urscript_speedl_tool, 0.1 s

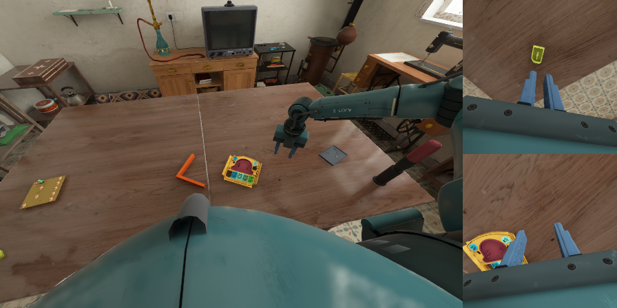R 214 489 405, 0 100 -1, 93 0 -36, 48. L -732 494 31, 0 100 0, 81 0 -59, 14. Base. Camera 577, 0 77 63, 100 0 0

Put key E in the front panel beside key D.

speedl(in_tool([0.000, 0.000, 0.000, 0.00, 0.00, 0.00]), a=5) # right
rq_move(144) # right
speedl(in_tool([0.008, -0.006, 0.030, 0.00, 0.00, 0.00]), a=5) # left
rq_move(223) # left
set_base([0.000, 0.000, 0.00])
